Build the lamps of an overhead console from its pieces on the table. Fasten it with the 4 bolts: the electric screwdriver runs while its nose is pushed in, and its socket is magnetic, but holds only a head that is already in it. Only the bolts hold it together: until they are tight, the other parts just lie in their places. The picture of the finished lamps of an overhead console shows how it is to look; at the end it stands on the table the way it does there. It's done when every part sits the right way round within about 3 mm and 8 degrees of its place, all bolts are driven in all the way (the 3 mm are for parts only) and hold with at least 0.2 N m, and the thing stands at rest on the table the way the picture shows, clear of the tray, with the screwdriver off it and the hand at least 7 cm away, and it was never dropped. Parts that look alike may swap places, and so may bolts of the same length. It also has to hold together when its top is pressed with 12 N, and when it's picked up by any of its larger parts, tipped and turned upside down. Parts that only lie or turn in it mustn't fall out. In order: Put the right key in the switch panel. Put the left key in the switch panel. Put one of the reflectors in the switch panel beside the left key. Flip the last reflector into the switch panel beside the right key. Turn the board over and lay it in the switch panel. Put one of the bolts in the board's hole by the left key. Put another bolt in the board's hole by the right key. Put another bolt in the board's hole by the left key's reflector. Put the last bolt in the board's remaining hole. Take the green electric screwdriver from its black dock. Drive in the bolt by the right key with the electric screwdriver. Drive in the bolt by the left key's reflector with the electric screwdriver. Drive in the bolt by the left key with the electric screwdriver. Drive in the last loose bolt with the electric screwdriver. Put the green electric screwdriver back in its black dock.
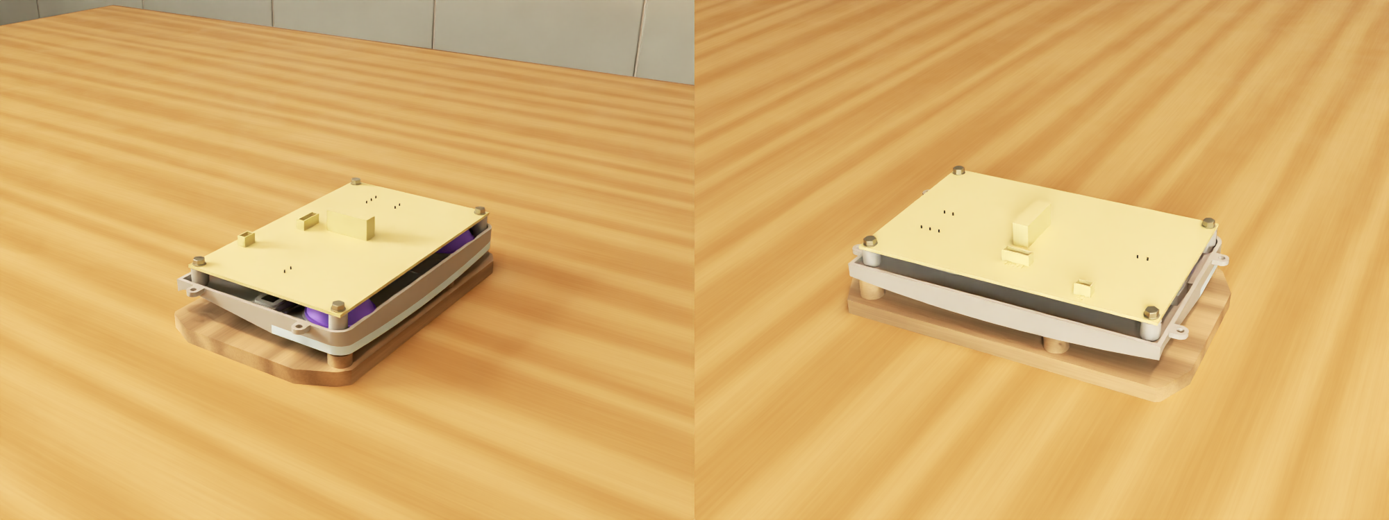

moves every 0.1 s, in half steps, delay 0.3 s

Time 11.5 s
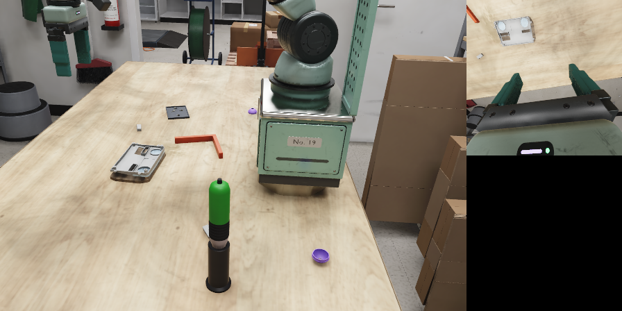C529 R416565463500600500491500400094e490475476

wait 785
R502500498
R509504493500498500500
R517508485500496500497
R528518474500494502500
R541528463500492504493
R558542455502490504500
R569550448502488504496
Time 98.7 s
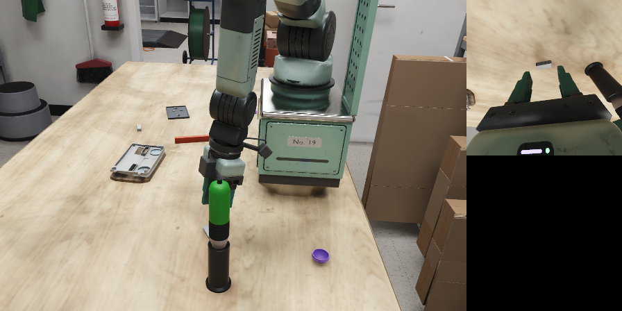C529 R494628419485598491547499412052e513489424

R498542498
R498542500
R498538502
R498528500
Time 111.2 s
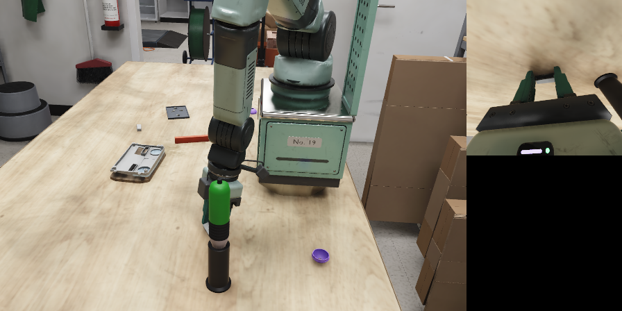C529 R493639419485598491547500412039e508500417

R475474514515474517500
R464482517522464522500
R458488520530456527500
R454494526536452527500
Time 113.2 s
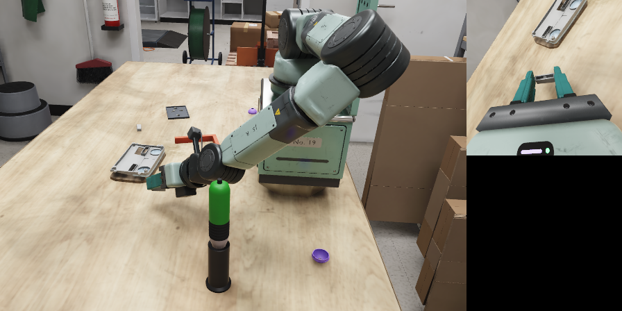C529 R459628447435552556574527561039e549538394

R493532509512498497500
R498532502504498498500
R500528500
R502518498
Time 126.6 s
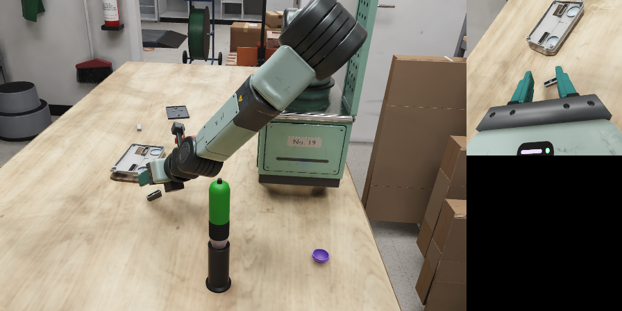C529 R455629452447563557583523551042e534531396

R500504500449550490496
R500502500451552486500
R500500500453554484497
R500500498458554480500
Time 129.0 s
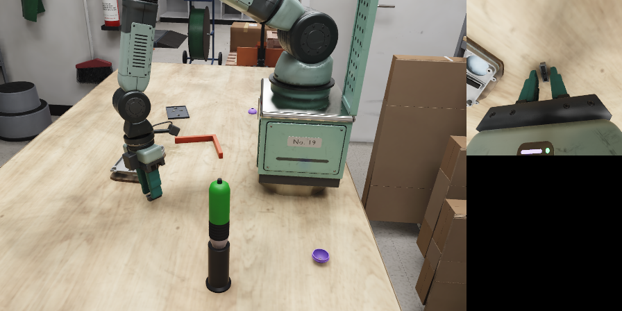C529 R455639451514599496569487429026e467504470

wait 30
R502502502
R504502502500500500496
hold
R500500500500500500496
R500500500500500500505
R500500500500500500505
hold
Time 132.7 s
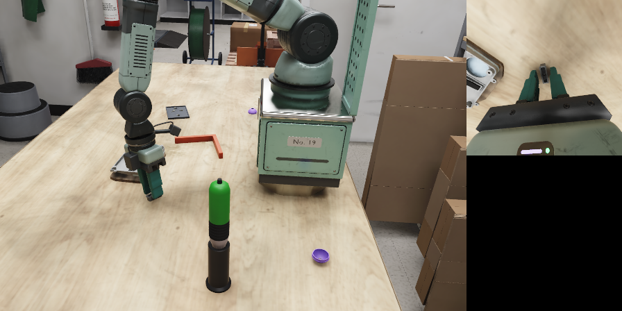C529 R456639452514599496569487429022e467504470

R500500500500500500505
hold
R500500500500500500496
hold
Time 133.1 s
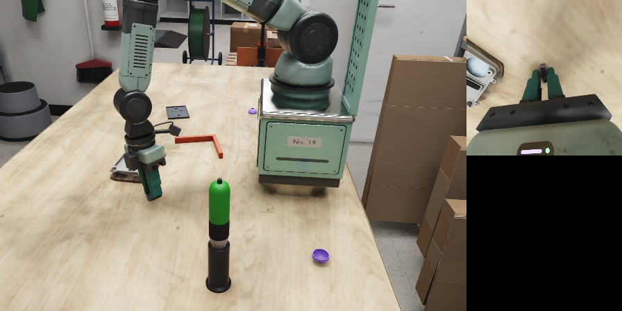C529 R456639452514599496569487429013e467504470

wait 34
R500496500
R500492500
R502484500
R502476500
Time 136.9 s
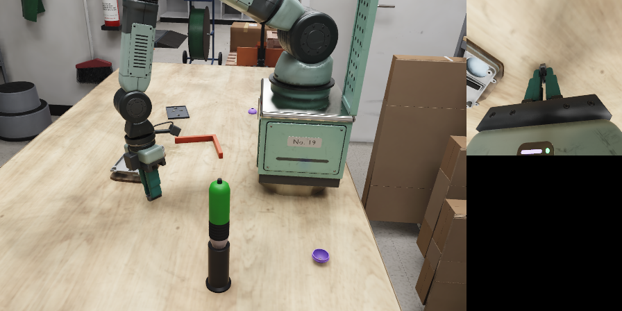C529 R456639452514599496569487429013e467504470

R497470506500496500500
R488464517498488502500
R475466532497476506500
R462470549497464510500
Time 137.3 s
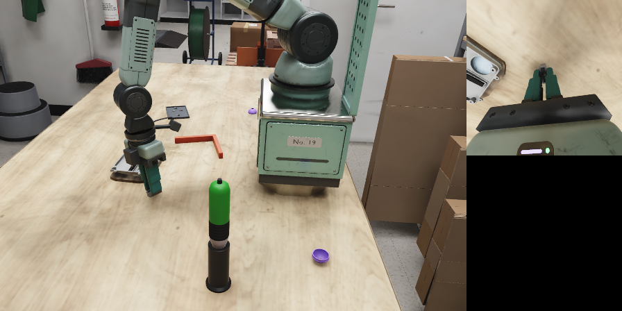C529 R456635452514599496569487429013e469501471

R450480564497454514500
R443488579499446516500
R445498582501446514500
R455502574503454512500
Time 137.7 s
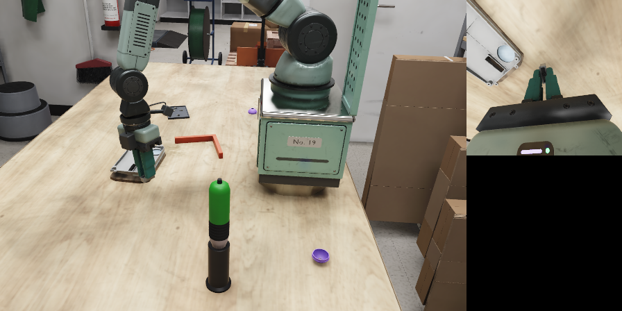C529 R450629460510599496583490444013e471496477

R467506555503468508500
R479508536503480506500
R488510521502488502500
R495510508
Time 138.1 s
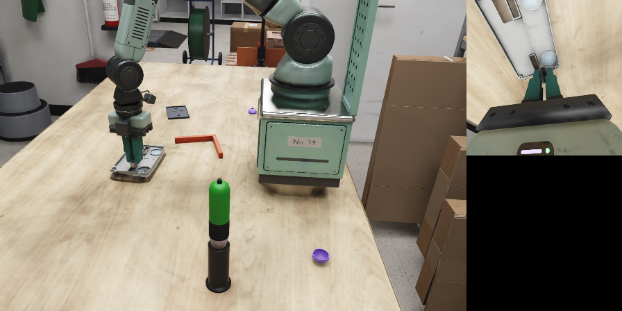C529 R440628475501600499597499477013e471496490

hold
R498504498
hold
hold
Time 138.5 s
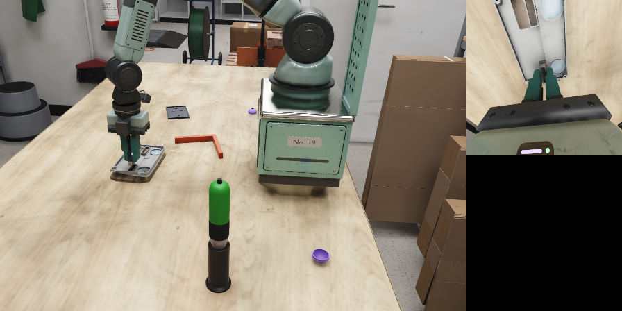C529 R438630479500600500599500484013e470497493

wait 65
R500502500502500502500
R500504498
R500506498502500502500
R500506498502500502500
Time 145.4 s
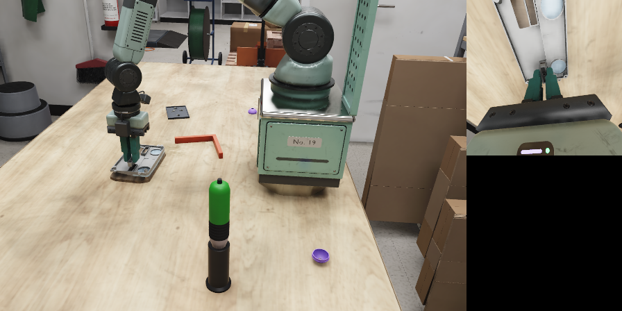C529 R438631479499600500599501484013e469498492

R500506498
R500506500
R500506500
R500506500
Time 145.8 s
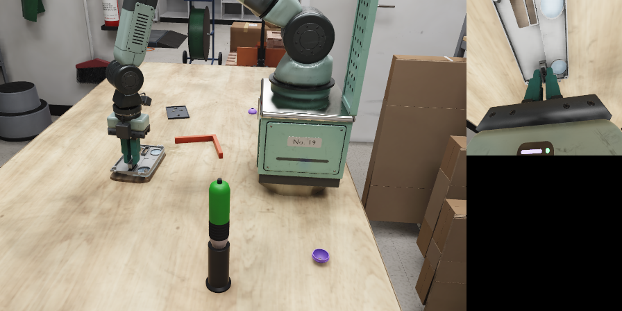C529 R438632479498600501599502484013e469498490

R500506500
R500500500
hold
hold
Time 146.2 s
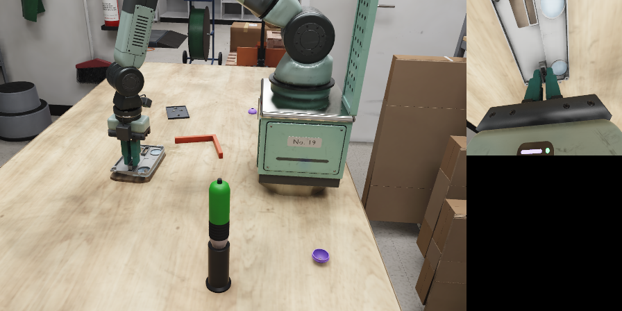C529 R438633479498600501599503484013e469499489

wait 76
R498498498496498500500
R498498498494498499500
R498500500
R500504500
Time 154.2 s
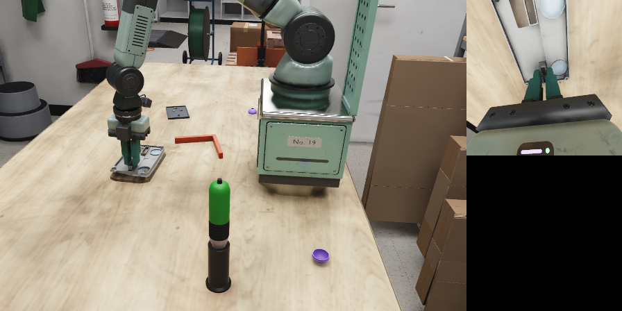C529 R438633479498600501599503484013e469499489

R500506500
R500508500
R500508500
R500506500
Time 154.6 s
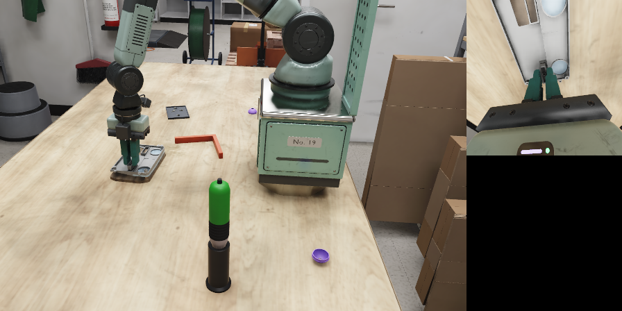C529 R437633478498600499599502484013e468499492

R500500500
hold
hold
hold
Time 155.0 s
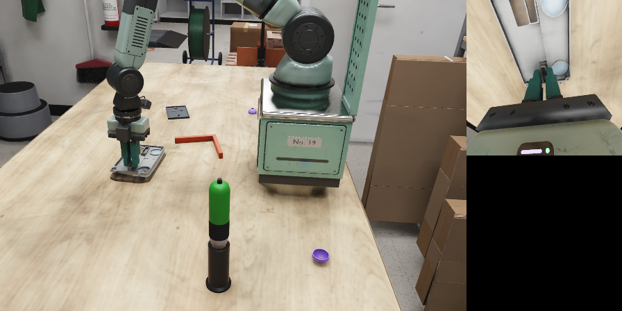C529 R437634479498600499599502484013e468500492

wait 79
R500498500502500500500
R502496500504500500500
R502498500506500501500
R500502500
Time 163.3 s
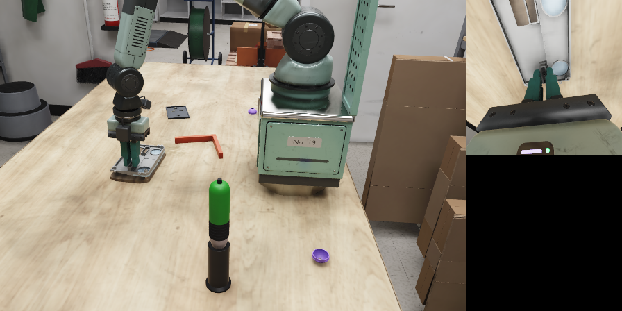C529 R437634479498600499599502484013e468500492

R500506500
R502506500
R502506498
R500506498
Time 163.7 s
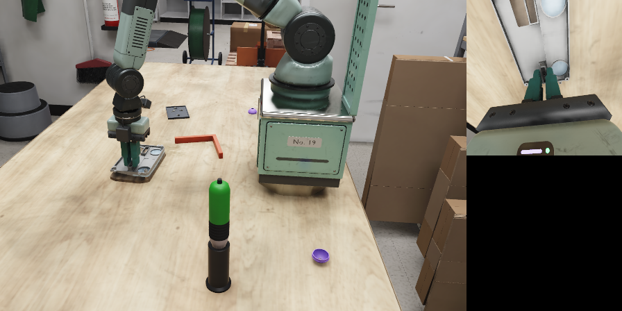C529 R437634478498600502599503484013e468500488

R500506500
R500506500
R500506500
R500506500
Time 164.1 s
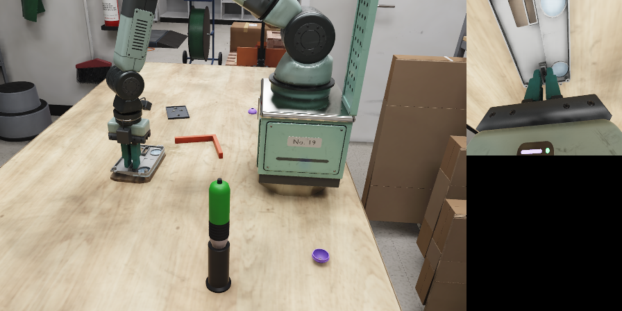C529 R438635478498600502599503484013e468500488

R500506502
R500500500
hold
hold
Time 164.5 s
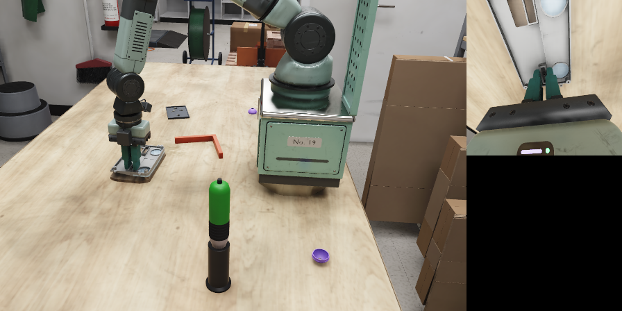C529 R438636478498600502599503484013e467501488

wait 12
R500500502500500500514
R500500502500500500509
hold
hold
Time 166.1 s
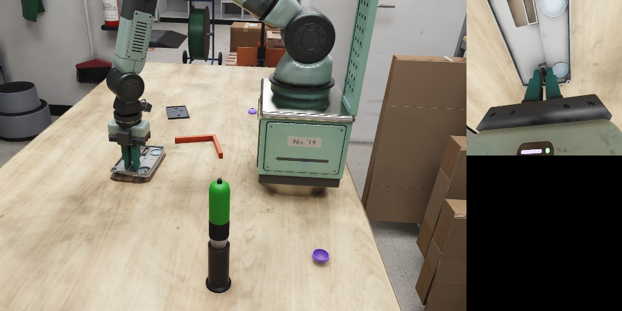C529 R438636478498600502599503484013e467501488

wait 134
R500498500
R502494498
R502488498
R500480500
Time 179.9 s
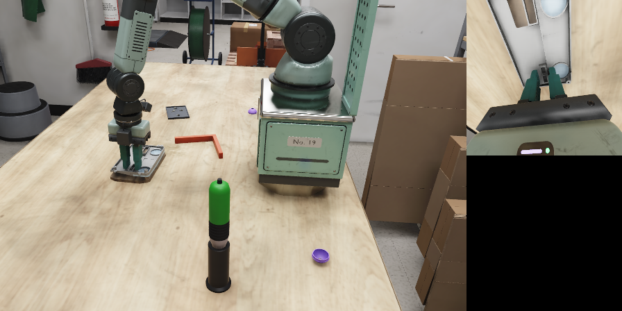C529 R438636479498600502599503484022e467501488

R498472502500502500500
R498466502500506500500
R497464506500514498504
R497470512500526498500
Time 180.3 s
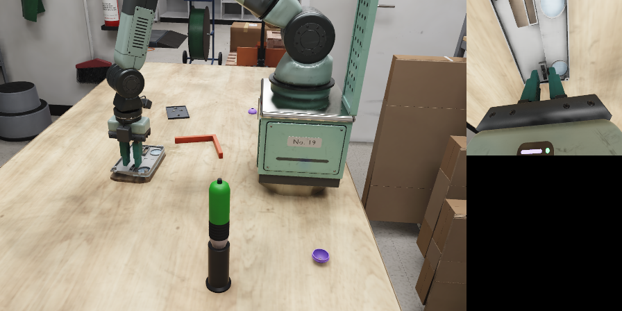C529 R438633478497600502599503484022e468499488

R494476520502538498503
R492486527504552496500
R489494533504562496500
R491500535504568498500
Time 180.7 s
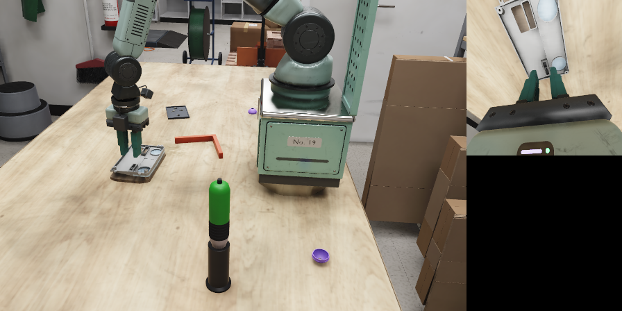C529 R437626480498600502596502471026e472495490

R491500535506570499503
R489498535508572499500
R489498537508570499505
R491498537508570499500
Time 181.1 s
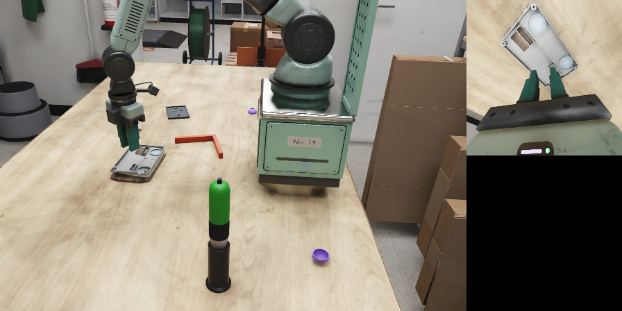C529 R435625487502600505574502433025e472494490

R491500537508570499500
R491502539508570499500
R492502542510570499504
R493500540512572501500
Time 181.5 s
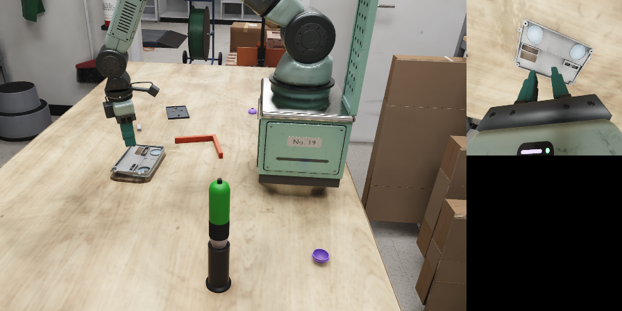C529 R433624494507599508532506405030e471496487

R491498535512570501500
R491498539512570501500
R491500539512568501504
R490500543514570501500
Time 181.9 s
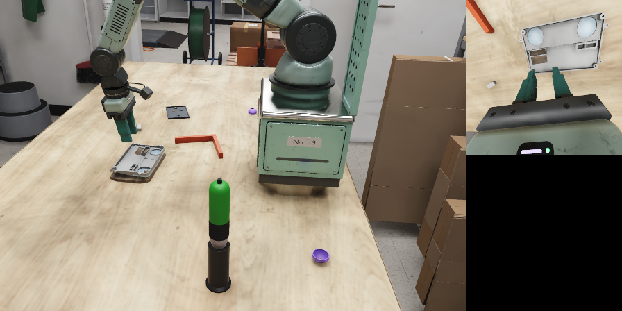C529 R432625503512599511481513403034e469499485

R488498541514568501500
R488498541514570501500
R486500543516570501503
R488502543518568502500
